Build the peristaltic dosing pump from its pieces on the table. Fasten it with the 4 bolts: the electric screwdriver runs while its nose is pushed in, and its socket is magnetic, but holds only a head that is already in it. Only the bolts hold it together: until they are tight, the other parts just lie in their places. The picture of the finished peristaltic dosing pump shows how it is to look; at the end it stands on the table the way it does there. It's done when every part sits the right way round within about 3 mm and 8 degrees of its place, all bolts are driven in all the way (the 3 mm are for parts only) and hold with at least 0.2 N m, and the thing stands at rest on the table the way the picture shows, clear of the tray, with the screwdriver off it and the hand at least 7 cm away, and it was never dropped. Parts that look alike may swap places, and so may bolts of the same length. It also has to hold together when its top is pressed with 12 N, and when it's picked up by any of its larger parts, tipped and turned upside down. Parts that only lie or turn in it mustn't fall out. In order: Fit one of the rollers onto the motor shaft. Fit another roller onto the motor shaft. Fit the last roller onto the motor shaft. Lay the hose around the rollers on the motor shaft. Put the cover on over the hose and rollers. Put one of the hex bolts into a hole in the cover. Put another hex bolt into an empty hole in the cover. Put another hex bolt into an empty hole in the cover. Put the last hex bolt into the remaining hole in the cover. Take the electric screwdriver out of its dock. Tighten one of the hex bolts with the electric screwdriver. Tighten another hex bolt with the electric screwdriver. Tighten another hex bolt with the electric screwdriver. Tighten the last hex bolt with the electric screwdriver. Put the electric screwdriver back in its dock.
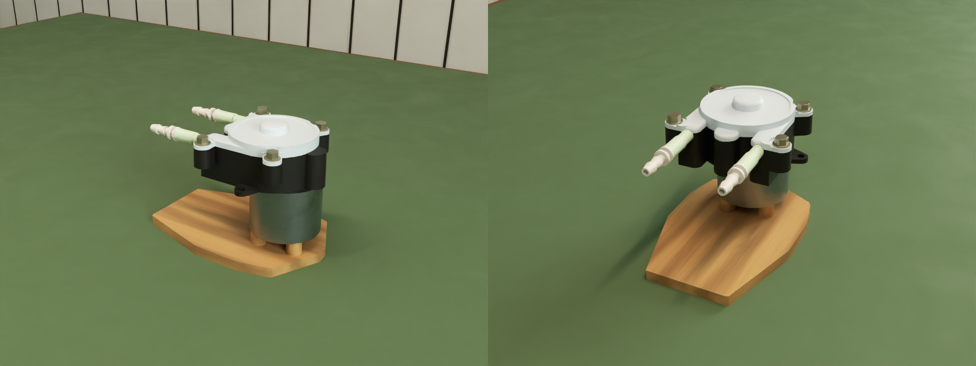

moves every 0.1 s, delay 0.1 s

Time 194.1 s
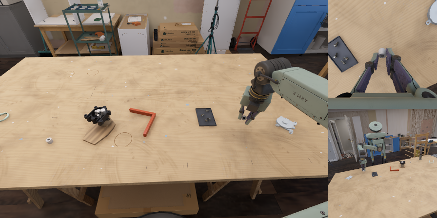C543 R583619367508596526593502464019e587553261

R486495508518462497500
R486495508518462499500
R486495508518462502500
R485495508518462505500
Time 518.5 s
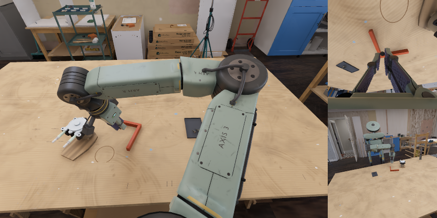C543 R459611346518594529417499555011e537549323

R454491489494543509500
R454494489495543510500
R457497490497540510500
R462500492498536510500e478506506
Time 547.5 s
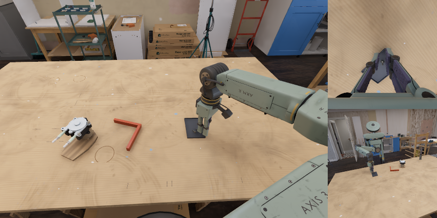C543 R543630357505600495431500428016e581552281

R500509499
R500507500
R499504502
R498501503
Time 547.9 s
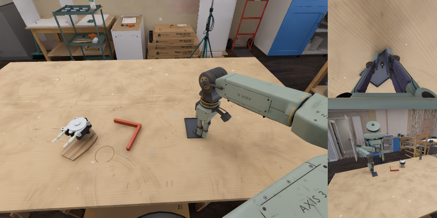C543 R543632357504600495431500428016e581554281

R496500504
R495500505
R494501505
R495501505
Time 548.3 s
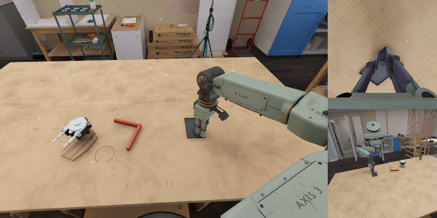C543 R541633359504600495431500428016e580554283

R495501504
R497501503
R498500502
hold
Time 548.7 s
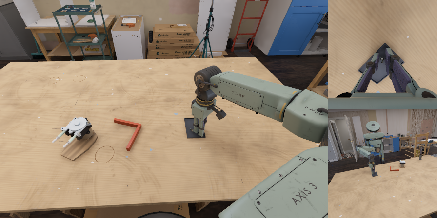C543 R539633360505600495431500428016e579554285

hold
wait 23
R500500500500500500484
hold
hold
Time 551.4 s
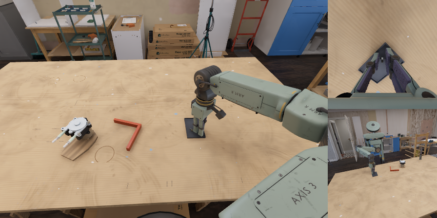C543 R539633360504600495431500428012e579554285

hold
hold
hold
hold
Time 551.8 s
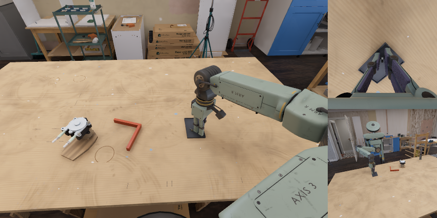C543 R539633360504600495431500428011e579554285

hold
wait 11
R500499500
R500496500
R498491502500498500500
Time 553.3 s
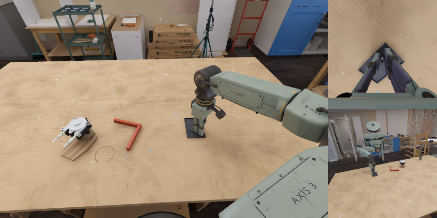C543 R539632360504600495431500428011e579554285

R494485506500494500500
R487480512500488500500
R481476517500482500500
R476475520500477500500
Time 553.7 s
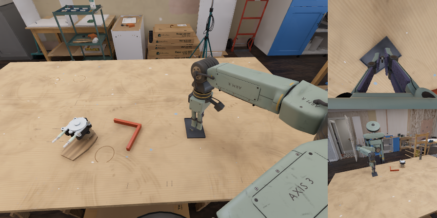C543 R535625364505600496441500419011e577552287

R475476521500476500500e486499522
R477480519500479500500
R484486513500485501500
R491492507500491500500
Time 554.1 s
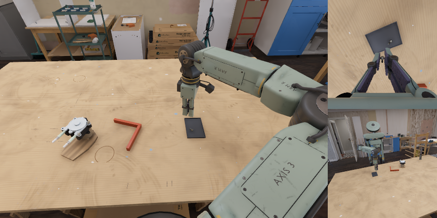C543 R525616372506600497470499405011e571550296

R496497503501496500500
hold
hold
hold
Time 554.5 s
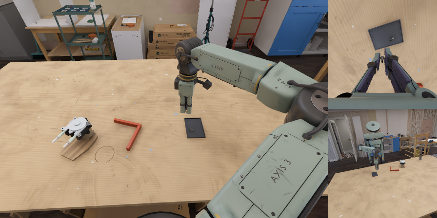C543 R524614373506600499475500403011e570550298

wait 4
B500501500
B500504500
B500510500
R500500500 B500516500
B500522500
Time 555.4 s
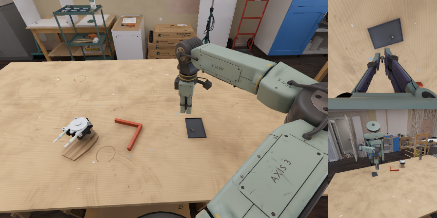C543 R524615373505600499475500403011e569550298

B500527500
B500532500
B500535500
B500538499
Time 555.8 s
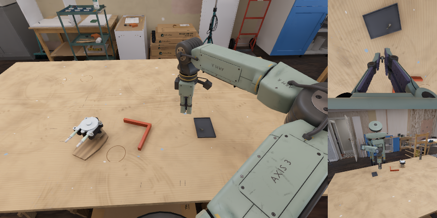C543 R524615373506600499475500403011e568550298

B500540499
B501542500
B501542500
B500543500
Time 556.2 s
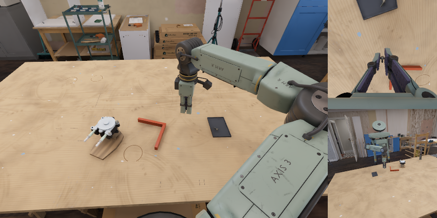C543 R524614373506600499475500403011e570550298

B500541500
B500538500
B500535500
B500532500
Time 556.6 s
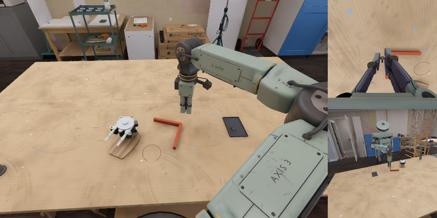C543 R524614373506600499475500403011e570550298

B500528499
B500522499
B500516500
B500511500
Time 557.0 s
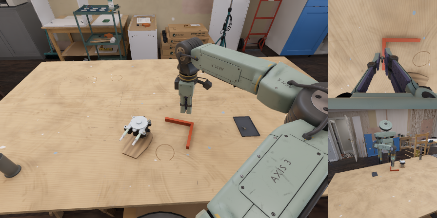C543 R524614373506600499475500403011e570550298

hold
hold
hold
hold
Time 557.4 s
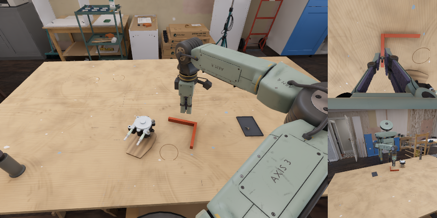C543 R524614373506600499475500403011e570550298

hold
hold
hold
hold
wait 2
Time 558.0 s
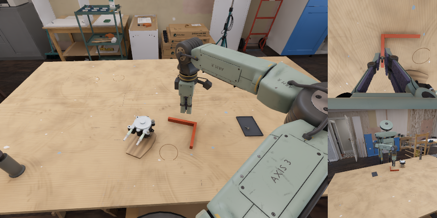C543 R524615373506600499475500403011e570550298

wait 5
R500503500
R500507500
R499513500
R498517500
R499519499
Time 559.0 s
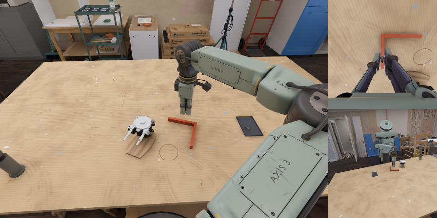C543 R524617373506600499475500403011e570551298

R499518499
R500514500
R500509500
hold
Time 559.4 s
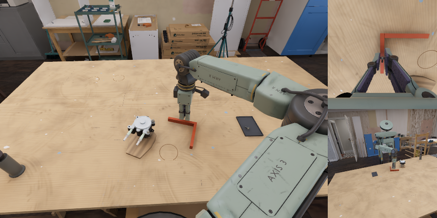C543 R523625373506600498475500403011e570555299

R500501500
hold
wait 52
R500501499
R500502499
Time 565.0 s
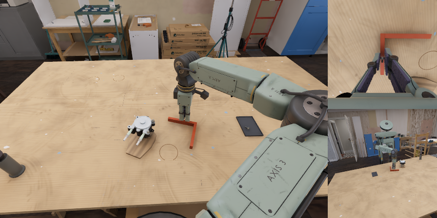C543 R523626373506600499475500403011e571555299

R500503499500499500500
R500503499
R500504499
R501503500
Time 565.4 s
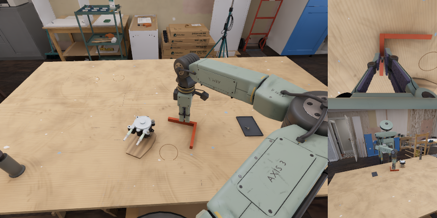C543 R523627372506600499476500403011e571555299

R501503500
R500502500
R500502500
R500502500
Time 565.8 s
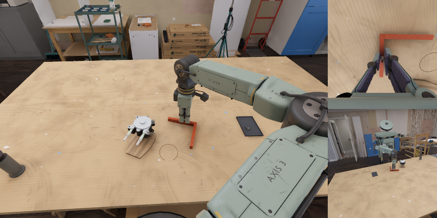C543 R524628372506600499476500403011e571556299

R500502500
R500503500
R500500500
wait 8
R500500500500500500514
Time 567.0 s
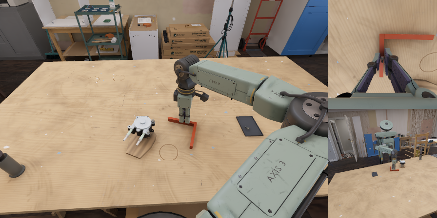C543 R524628372506600499476500403011e571556299

R500500500499500500510
hold
R500500500500500500500
hold
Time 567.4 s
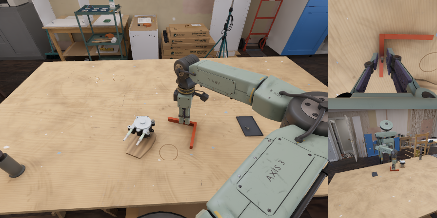C543 R524628372506600498476499403021e571556299

R500500500501500503500
R501500500502500507500
R501501500503501512500
R501501500505501517500
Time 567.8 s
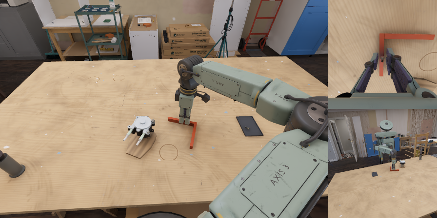C543 R524628372499600500476500403021e573557297

R501500499506501521500
R501500499507500524500
R500500499507500525500
R500500500507500524500
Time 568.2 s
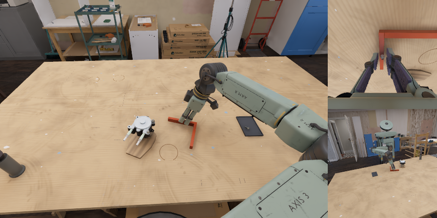C543 R524628372463593510475500403021e583573284

R501501500507500525500
R501501500507500525500
R501502501507500525500
R500502501507500524500
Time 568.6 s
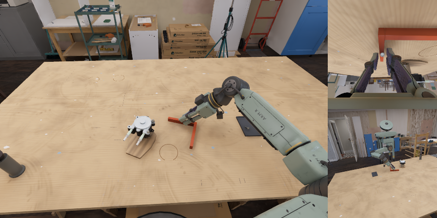C543 R524628372436575517474501403021e586588275

R501502500506500522500
R500502500505500519500
R500501499503500513500
R500501499502500508500
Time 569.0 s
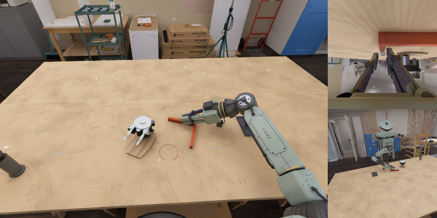C543 R525629372417551522474500403021e585606269

R500500499501500504500
hold
hold
hold
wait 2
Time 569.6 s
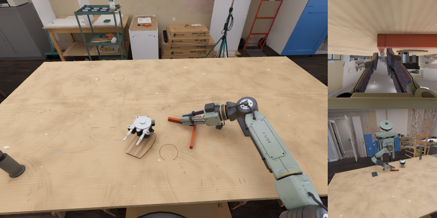C543 R525629372414546523474500403021e584610268

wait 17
R500501500
hold
R500501500500500500479
R500500500
hold
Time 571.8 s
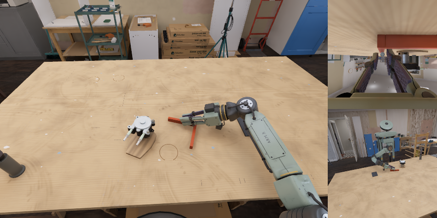C543 R525629372414546523474500403016e584610268

hold
hold
hold
hold
